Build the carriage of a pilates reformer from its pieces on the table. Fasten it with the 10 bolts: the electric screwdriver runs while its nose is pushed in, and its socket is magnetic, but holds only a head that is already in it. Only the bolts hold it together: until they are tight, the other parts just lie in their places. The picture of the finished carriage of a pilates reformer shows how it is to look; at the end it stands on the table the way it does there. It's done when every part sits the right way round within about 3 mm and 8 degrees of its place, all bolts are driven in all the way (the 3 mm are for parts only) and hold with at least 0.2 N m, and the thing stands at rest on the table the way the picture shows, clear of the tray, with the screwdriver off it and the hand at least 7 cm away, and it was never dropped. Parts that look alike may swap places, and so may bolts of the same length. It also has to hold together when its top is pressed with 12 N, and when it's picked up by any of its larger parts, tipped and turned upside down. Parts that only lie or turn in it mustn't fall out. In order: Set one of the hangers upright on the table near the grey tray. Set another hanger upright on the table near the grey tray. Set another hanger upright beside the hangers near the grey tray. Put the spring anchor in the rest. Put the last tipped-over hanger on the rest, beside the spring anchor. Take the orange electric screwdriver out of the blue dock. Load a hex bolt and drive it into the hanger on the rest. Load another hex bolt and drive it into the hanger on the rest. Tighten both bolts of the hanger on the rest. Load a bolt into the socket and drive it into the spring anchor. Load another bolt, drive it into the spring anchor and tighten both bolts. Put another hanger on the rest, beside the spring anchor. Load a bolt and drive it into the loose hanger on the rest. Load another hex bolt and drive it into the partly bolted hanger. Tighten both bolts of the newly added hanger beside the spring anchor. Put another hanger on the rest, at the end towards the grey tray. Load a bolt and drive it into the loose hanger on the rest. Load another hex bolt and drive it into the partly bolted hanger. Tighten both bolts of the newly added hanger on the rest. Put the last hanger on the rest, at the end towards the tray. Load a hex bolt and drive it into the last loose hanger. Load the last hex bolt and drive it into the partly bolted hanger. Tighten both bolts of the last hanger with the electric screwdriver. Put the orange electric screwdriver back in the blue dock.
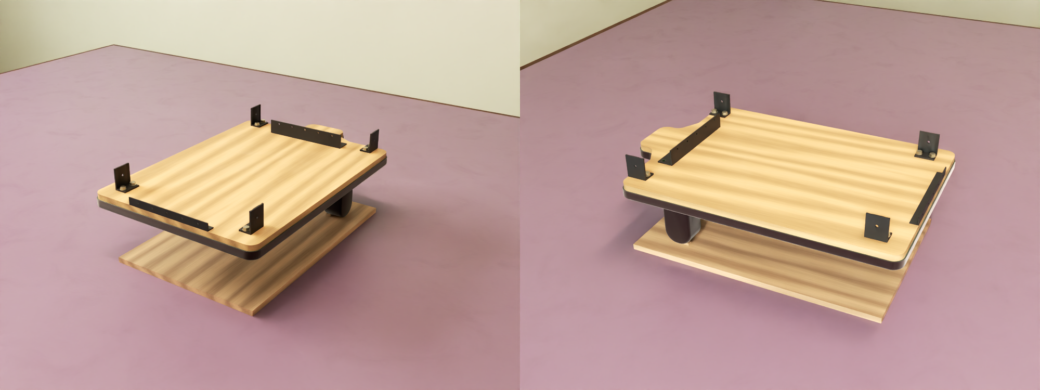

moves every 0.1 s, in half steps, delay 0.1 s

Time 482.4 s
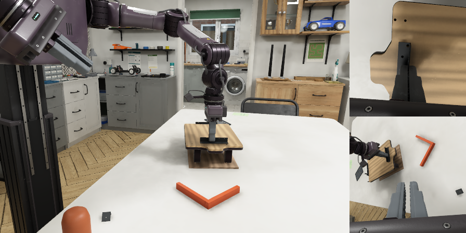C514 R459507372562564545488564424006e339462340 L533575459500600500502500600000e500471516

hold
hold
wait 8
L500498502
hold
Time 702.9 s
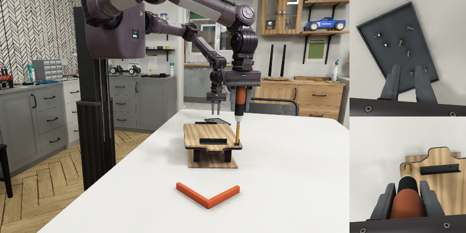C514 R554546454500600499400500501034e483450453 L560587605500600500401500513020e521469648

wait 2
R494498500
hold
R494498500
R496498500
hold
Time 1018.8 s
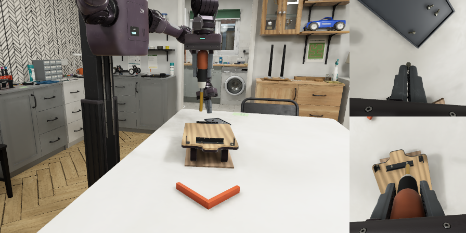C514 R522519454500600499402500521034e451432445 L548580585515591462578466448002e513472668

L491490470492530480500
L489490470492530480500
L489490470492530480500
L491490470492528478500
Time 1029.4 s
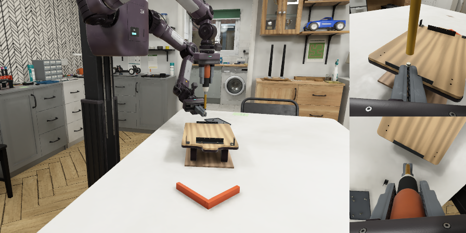C514 R535534530500600499411500454034e486435482 L535569530536524410407499463002e520498643

R496512498
R496504498
hold
hold
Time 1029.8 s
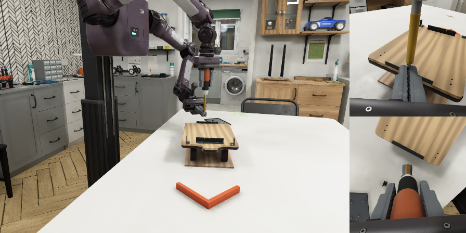C514 R535536530500600499411500454034e487436482 L535569531536524410407499463002e520498643

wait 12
R498498500
R498498502
hold
hold
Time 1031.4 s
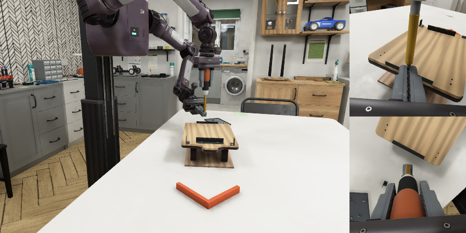C514 R535536531500600499411500454034e487436482 L535569531536524410407499463002e520498643

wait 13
R496502500
R496504500
hold
R498500498500508500500
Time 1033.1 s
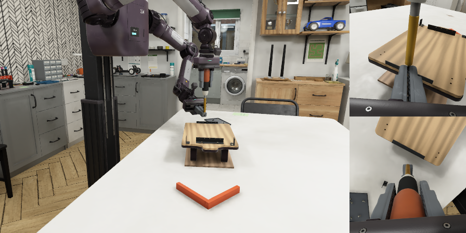C514 R535537531500600499411500454034e487437482 L535569531536524410407499463002e520498643

R496500498500548500500
R496500498500592498500e504524490
R496500498500612498500 L496496498498500498500
R496500498500616500500e504528492
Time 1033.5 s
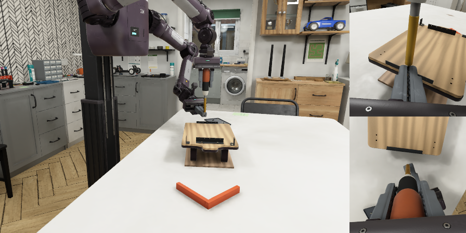C514 R535537531500600499401500510034e487441480 L535569530536524410407500463002e520498643

R494500498500616500500e502514498
R496498500502604498500e500494504
R496498500500544500500
R498498500500486500500 L498498500
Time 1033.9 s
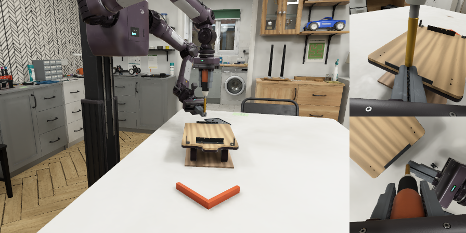C514 R535537531499600499427500568034e487441480 L535569530536524410407500463001e520498643

R498498500500476500500e500490508
hold
hold
hold
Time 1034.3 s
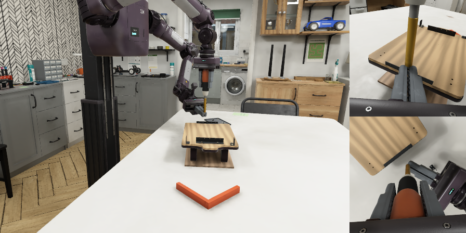C514 R535537531499600499420500560034e487440481 L535569530536524410407500463002e520498643

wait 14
L498498500500500500514
L498498500500500500510
hold
L496498498
hold
hold
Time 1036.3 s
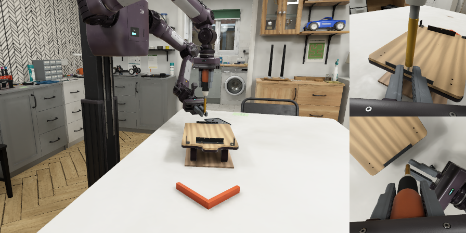C514 R535538531499600499420500560034e487440481 L535569530536524410407500463012e520498643

hold
hold
hold
hold
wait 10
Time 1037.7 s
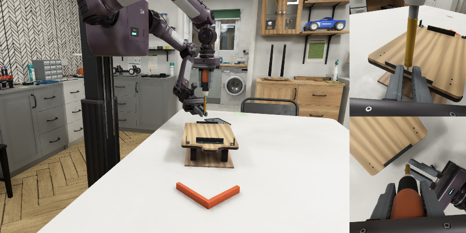C514 R535538531499600499420500560034e487440481 L535569530536524410407500463012e520498643

hold
hold
hold
hold
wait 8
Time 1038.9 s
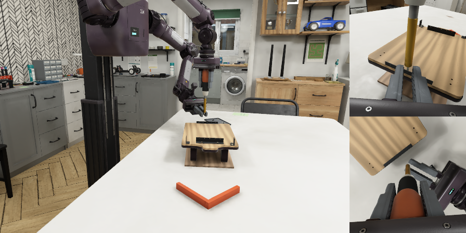C514 R535538531499600499420500560034e487440481 L535569530536524410407500463012e520498643

hold
hold
hold
hold
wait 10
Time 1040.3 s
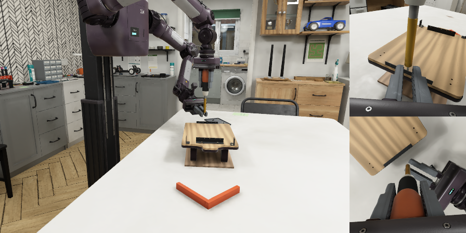C514 R535538531499600499420500560034e487440481 L535569530536524410407500463012e520498643

hold
hold
hold
hold
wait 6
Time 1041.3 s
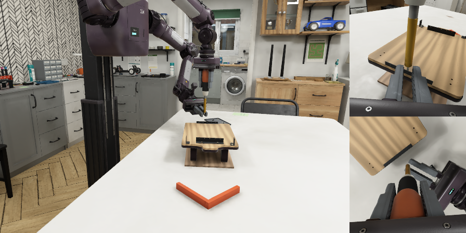C514 R535538531499600499420500560034e487440481 L535569530536524410407500463012e520498643

hold
hold
hold
hold
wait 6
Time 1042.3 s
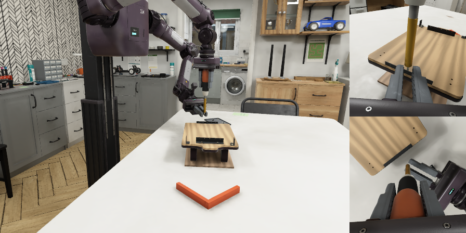C514 R535538531499600499420500560034e487440481 L535569530536524410407500463012e520498643

L498500502
L496500504
R496496498 L492498510
R496494496500498498500 L490496516
R494490486500496498500 L487496528
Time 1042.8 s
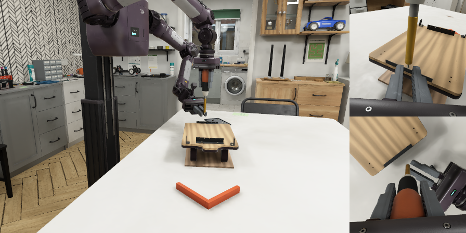C514 R535537530500600499420500560034e487439481 L534569533536524410407500463012e520498645

R490484472500492500500 L483494540500500500508e496482522
R485478452500490500500 L481492546502500504500
R481476434500486500500 L485490548502498508500
R477480418500482500500 L491494546504496516500
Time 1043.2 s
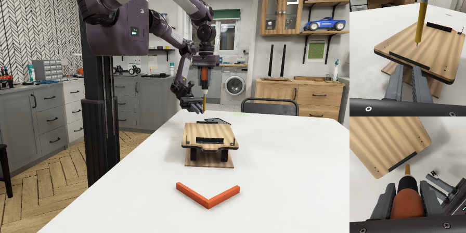C514 R532534521500600499415501553034e482436473 L531567543536526410407497462020e518493652

R476484410500482500500 L501500540506494524500
R474490408500482500500e455484449 L507502536508492528500
R472496408500480500500 L511504536509490530500
R472500410500480500500 L513504536509490530500
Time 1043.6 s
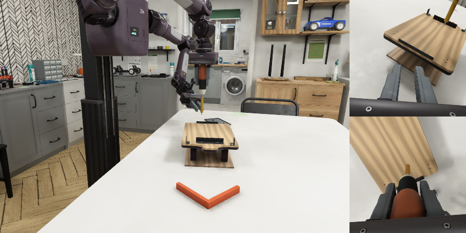C514 R527532501500600499408500540034e472433461 L532568551534538414412481456020e516485660

R472504410500480500500e455494459 L515504534509488530500
R472506410500480500500 L515506534511488530500
R474506410500482500500 L513506532511488530500
R474508410500482500500e457520463 L513506534511486530500
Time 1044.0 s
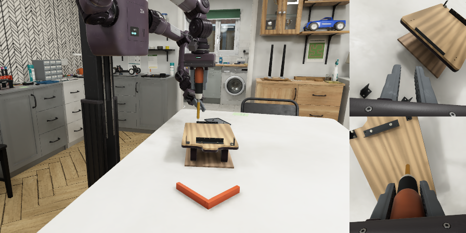C514 R522534481500600500403500526034e461432451 L536570559532552420423465447020e514478665

R476510410498480500500 L513506536511484530500
R479514420498482500500e465524471 L513506536510484528500
R481514432500486500500 L513504534510484528500
R483514448500488500500 L513504534510482526500
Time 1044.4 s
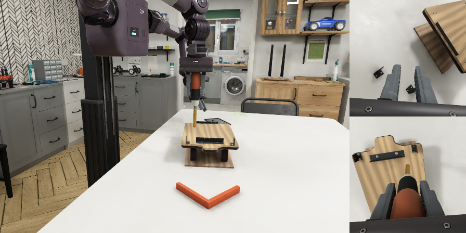C514 R517537464499600499401500513034e452437444 L539571567528564429440454435020e511472669

R489508468 L513506536512480526500
R494504484500496500500 L513508536512480526500
L513508536510480526500
L513508536510480524500
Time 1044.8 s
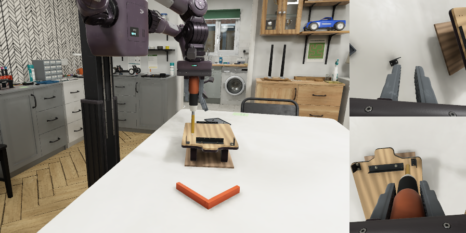C514 R516539459500600500400500509034e450438443 L542573573525574438458450424020e509470671

L513508538512478524500
L511506536514478522500
L511506534514478522500
L511508534514476522500
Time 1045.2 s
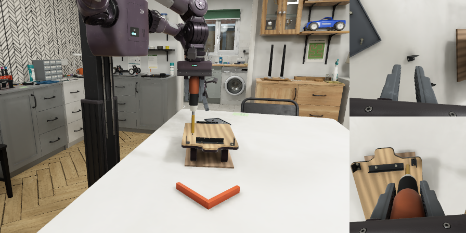C514 R516539459500600500400500509034e451438443 L545575582520584450483453413020e509468672

L513508534514476520500e516494490
L513508536514476518500
L513508534514476518500
L511510534514474518500
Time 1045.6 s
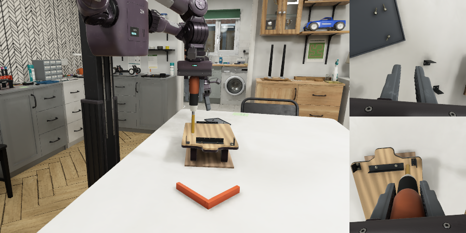C514 R516539459500600500400500509034e451438443 L548577589516591461503460408020e510467671

L511510532514474518500
L511510534516474516500
L509510534516474514500
L509512534516472514500
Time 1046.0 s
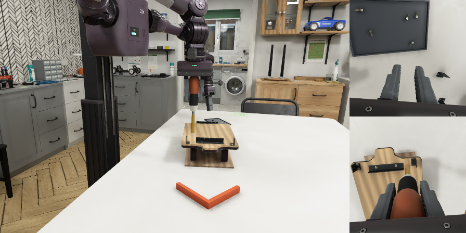C514 R516539459500600500400500509034e451438443 L551580597509597476529474408020e514468667

L511514534516472512500
L511516530518474512500
L509520530518474512500
L506520526516474510500
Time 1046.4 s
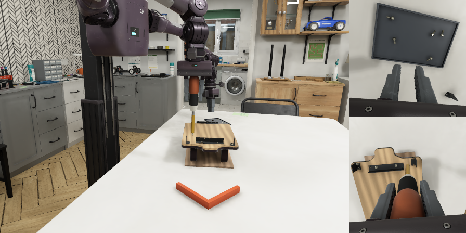C514 R516539459500600499400500509034e451438443 L553583604504599489547488413020e518469664

L502518522514476508500
L500512514512484504500
R496496500 L500508510508490502500
L500502506504494502500
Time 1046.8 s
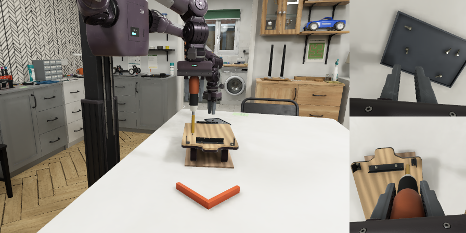C514 R516539459500600500400500509034e450438443 L554587608500600499561499421020e522472659

hold
L498498500
hold
hold
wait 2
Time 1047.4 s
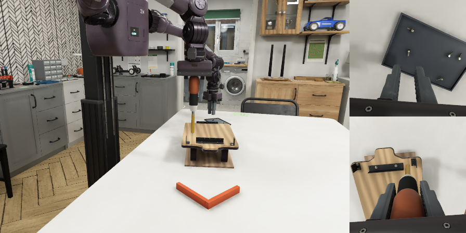C514 R516539459500600500400500509034e450438443 L554587608500600500562500421020e522472658

hold
hold
hold
hold
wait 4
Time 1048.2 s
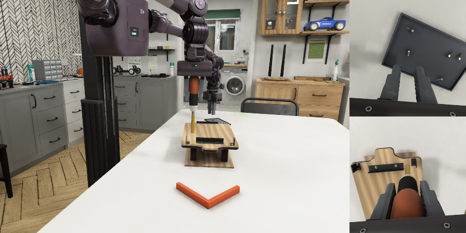C514 R516539459500600500400500509034e450438443 L554587608500600500562500421020e522472658

hold
hold
hold
hold
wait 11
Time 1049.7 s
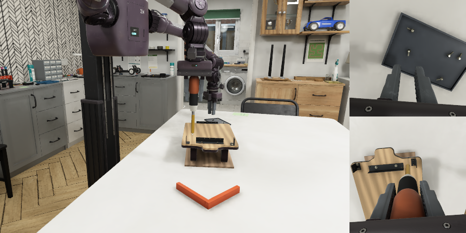C514 R516539459500600500400500509034e450438443 L554587608500600500562500421020e522472658

hold
hold
hold
hold
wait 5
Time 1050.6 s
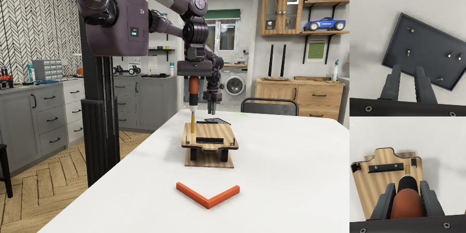C514 R516539459500600500400500509034e450438443 L554587608500600500562500421020e522472658

hold
hold
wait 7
R494498500
R490502498
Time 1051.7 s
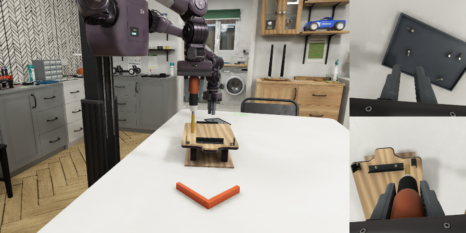C514 R516539459500600500400500509034e450438443 L554587608500600500562500421020e522472658

R484506496e492514492
R478512496 Le508496492
R482514496e492520490
R490514498
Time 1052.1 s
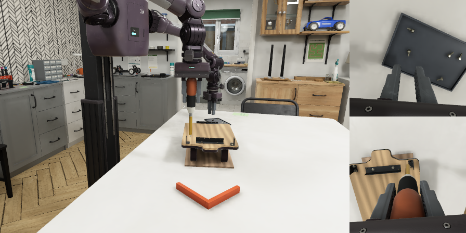C514 R513541458500600499400500509034e447441440 L554587608500600500562500421020e523471658

R494514500
R496512502
R496506500
hold
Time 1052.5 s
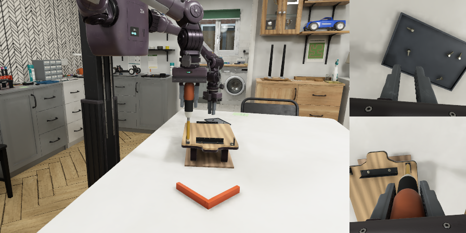C514 R512544458500600500400500509034e448443440 L554587608500600500562500421020e523471658

R496498500
hold
R498498500
hold
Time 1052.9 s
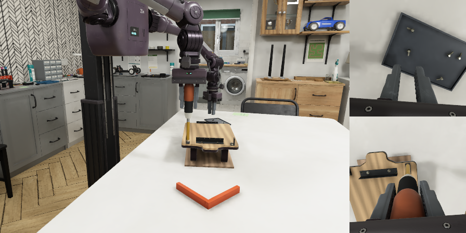C514 R512545458500600500400500509034e448443440 L554587608500600500562500421020e523471658

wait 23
R496498502
R496500502
R498504500
R498506500
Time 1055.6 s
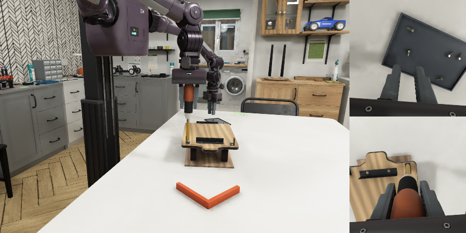C514 R512546458500600500400500509034e448443440 L554587608500600500562500421020e523471658

R498504500
hold
hold
hold
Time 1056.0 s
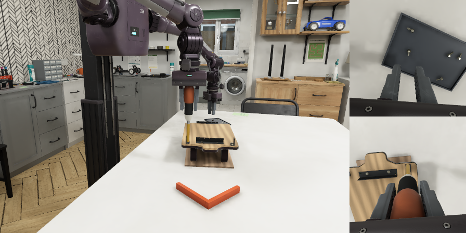C514 R512547458500600500400500509034e448444440 L554587608500600500562500421020e523471658

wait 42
R496500500
hold
R498500500
hold
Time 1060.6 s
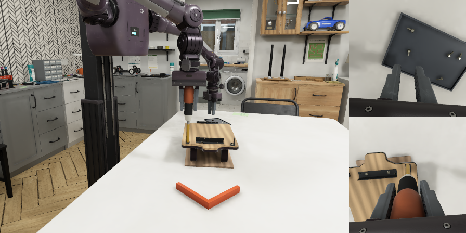C514 R512547458500600500400500509034e448444440 L554587608500600500562500421020e523471658

hold
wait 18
R498500500
R498504502
R498506502
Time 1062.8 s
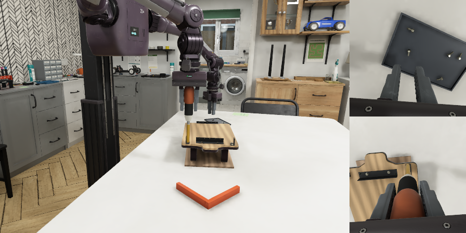C514 R512547458499600499400500509034e448444440 L554587608500600500562500421020e523471658

R496510502
R496512500
R496510500
R496510500
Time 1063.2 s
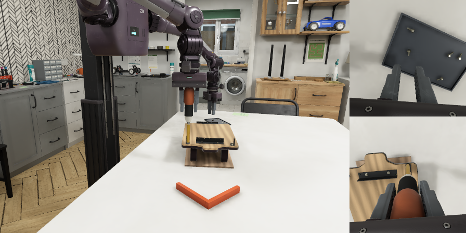C514 R512548458500600499400500509034e449445440 L554587608500600500562500421020e523471657

hold
R496510500
hold
R496510498
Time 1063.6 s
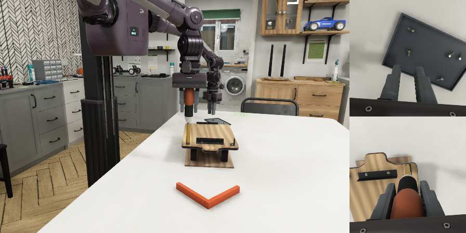C514 R512549458500600499400500509034e449445440 L554587608500600500562500421020e523471657

hold
R496508498
hold
R496510500
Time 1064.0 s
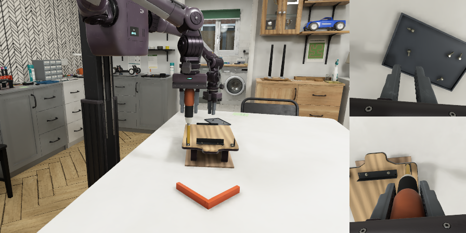C514 R513549458500600500400500509034e449445440 L554587608500600500562500421020e523471657

hold
hold
R496510498
hold
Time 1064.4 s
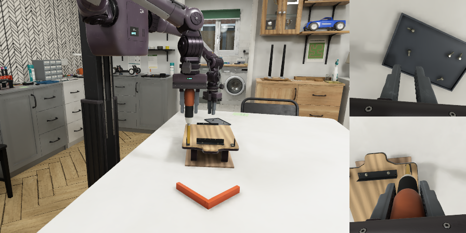C514 R513549458500600499400500509034e449445440 L554587608500600500562500421020e523471657

R494510498
R494510498
hold
hold
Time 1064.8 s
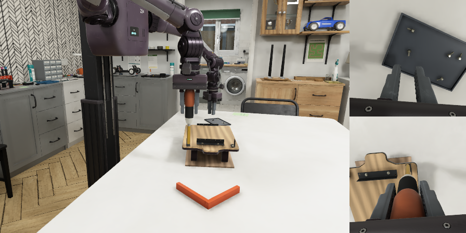C514 R513550458500600500400500509034e449446440 L554587608500600500562500421020e523471657

hold
R494510498
hold
hold
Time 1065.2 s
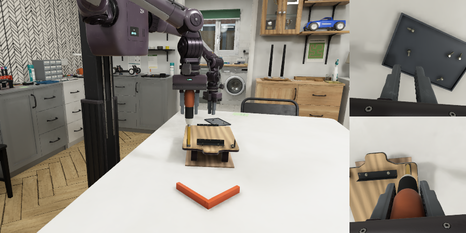C514 R513550458500600500400500509034e449446440 L554587608500600500562500421020e523471657

hold
hold
R494510500
hold
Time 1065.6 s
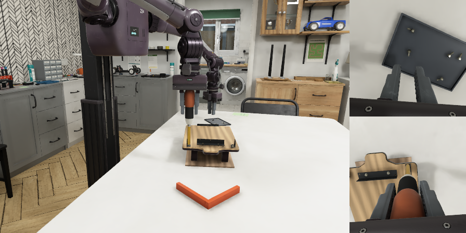C514 R513550458500600500400500509034e449446440 L554587608500600500562500421020e523471657

hold
hold
R494510498
R492504498
